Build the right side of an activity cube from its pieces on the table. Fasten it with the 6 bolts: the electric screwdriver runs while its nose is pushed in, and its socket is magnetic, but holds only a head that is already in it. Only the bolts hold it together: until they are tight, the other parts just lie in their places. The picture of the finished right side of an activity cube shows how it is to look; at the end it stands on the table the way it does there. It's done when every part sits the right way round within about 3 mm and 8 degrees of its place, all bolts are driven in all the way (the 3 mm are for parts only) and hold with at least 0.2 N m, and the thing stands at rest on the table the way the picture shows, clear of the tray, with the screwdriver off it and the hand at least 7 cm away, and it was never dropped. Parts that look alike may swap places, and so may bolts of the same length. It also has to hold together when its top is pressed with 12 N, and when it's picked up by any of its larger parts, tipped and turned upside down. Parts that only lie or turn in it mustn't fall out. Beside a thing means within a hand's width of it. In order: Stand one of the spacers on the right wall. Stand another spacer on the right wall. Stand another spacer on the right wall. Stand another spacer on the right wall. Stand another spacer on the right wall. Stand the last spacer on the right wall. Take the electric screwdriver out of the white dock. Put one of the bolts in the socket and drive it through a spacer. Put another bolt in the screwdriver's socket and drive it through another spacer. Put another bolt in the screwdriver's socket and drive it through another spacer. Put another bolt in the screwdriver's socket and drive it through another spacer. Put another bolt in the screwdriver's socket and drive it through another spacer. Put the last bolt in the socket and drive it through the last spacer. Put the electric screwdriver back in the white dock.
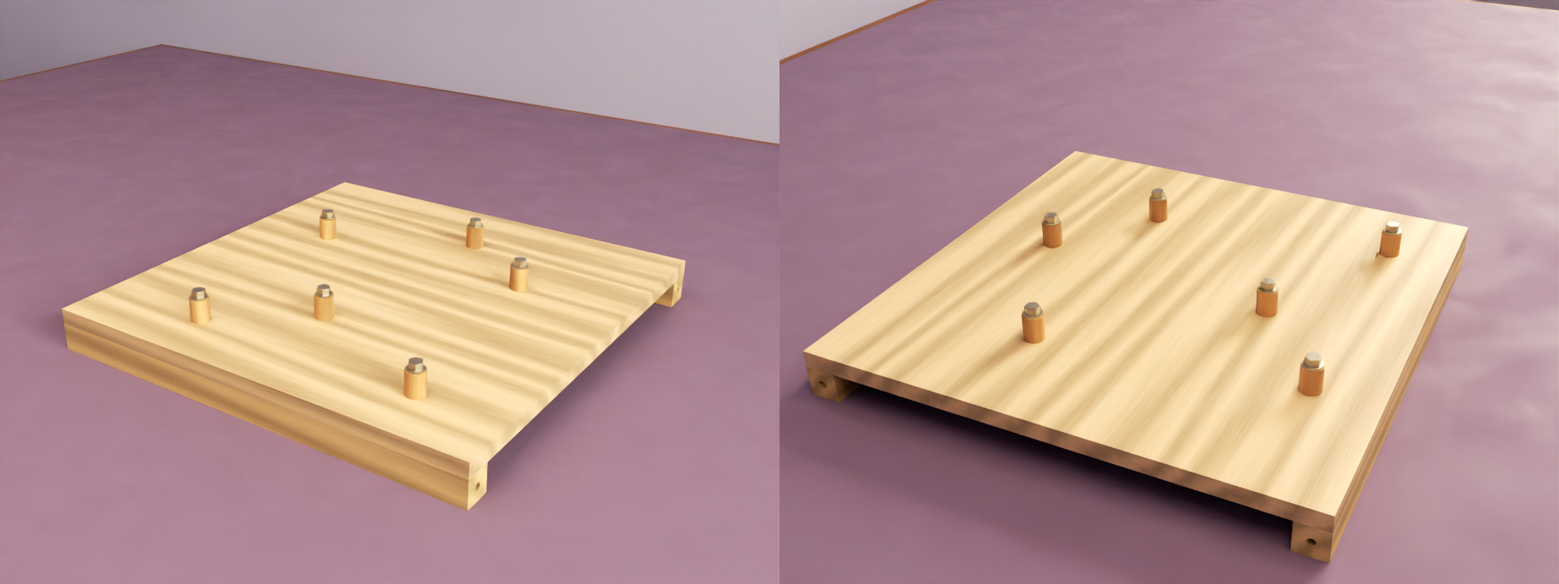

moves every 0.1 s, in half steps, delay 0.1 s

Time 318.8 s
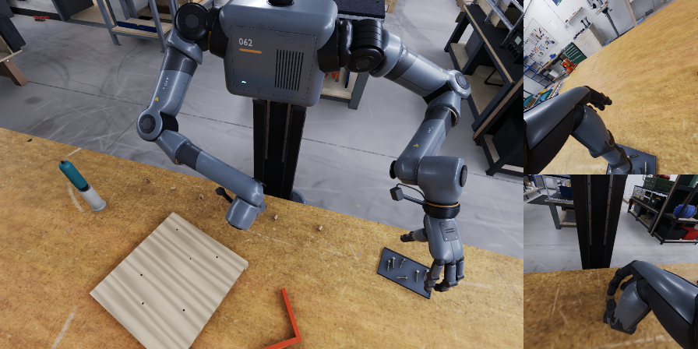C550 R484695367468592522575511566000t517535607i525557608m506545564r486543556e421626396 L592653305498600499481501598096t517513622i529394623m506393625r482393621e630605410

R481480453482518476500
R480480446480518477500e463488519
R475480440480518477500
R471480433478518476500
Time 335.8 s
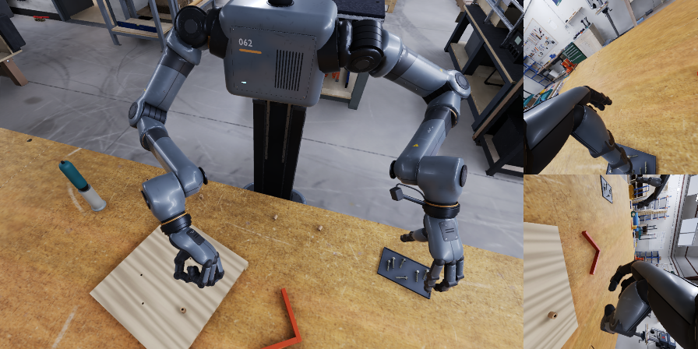C550 R464655295473573437595510471013t517526607i526567609m506543575r487541566e414629408 L592653305498600499481501598096t517513622i529394623m506393625r482393621e630605410

R552472547511524528500
R557484558510522527500
R561496568508520523500
R558510572505518516500
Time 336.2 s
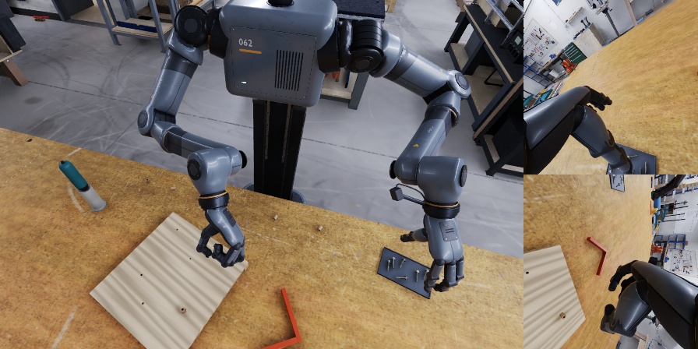C550 R475651308450569448586530458013t517526607i526567609m506543575r487541566e422632404 L592653304498600499481501598096t517513622i529394623m506393625r482393621e630605410

R555524574503516508500
R553534575500514500500
R551540574496512491500
R547544572495510482500
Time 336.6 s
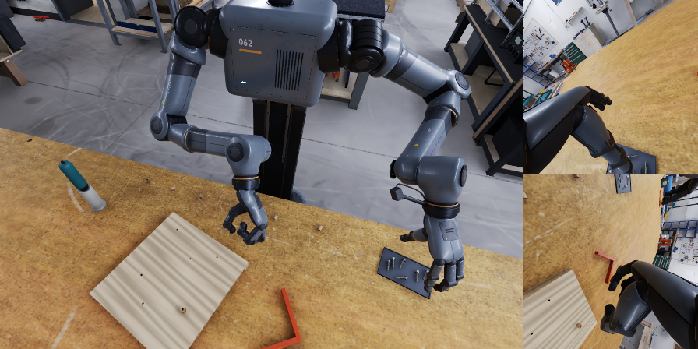C550 R486657324445569453581529448013t517526607i526567609m506543575r487541566e428639411 L592653304498600499481501598096t517513622i529394623m506393625r482393621e630605410

R544548572493510474500
R543548574492510469500
R542550573491508468500
R538552566491508468500
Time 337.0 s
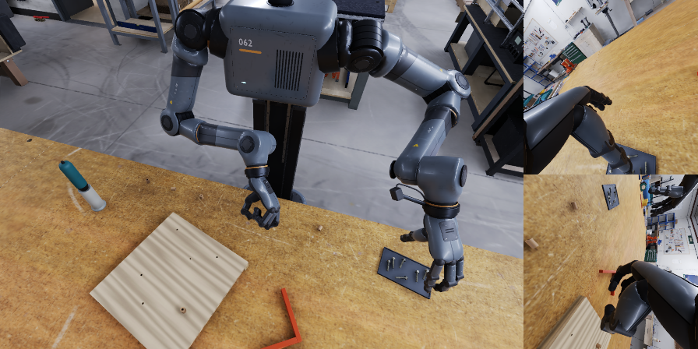C550 R496668340457577452580508441013t517526607i526567609m506543575r487541566e429645429 L592653305498600499481501598096t517513622i529394623m506393625r482393621e630605410

R537556562493508467500
R537560562495508470500
R535564561495506477500
R530564557497504485500
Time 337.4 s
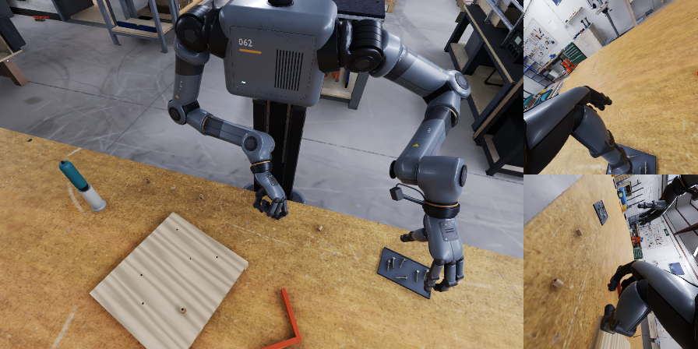C550 R505681354472582451576488436013t517526607i526567609m506543575r487541566e431646447 L592653305498600499481501598096t517513622i529394623m506393625r482393621e630605410

R522558545499502491500
R517546530
R513530516
R506514506
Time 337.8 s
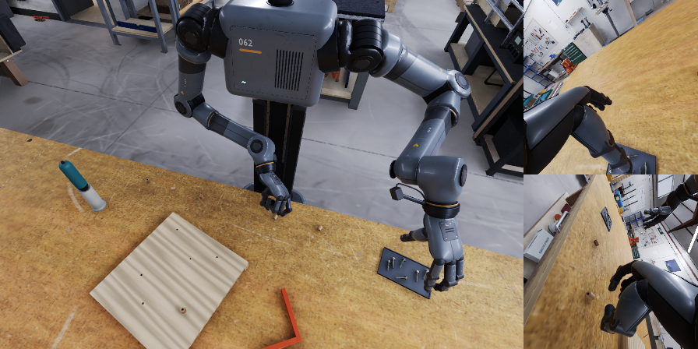C550 R509691361475583451575485436013t517526607i526567609m506543575r487541566e434646454 L592653305498600499481501598096t517513622i529394623m506393625r482393621e630605410

hold
hold
hold
hold
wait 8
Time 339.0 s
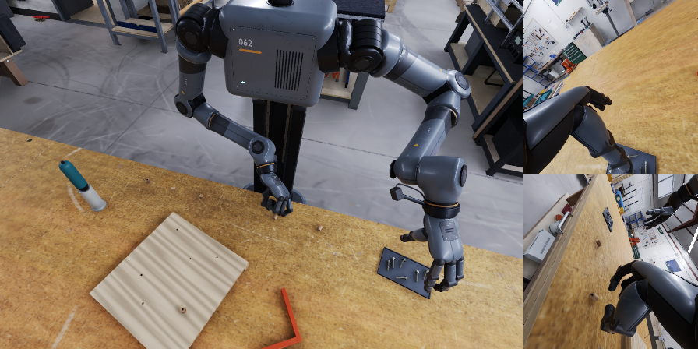C550 R509691361475583451575485436013t517526607i526567609m506543575r487541566e434646454 L592653305498600499481501598096t517513622i529394623m506393625r482393621e630605410

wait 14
R500502500497500502500
R502508499487500506500
R506514501480500510500
R507516500477498512500
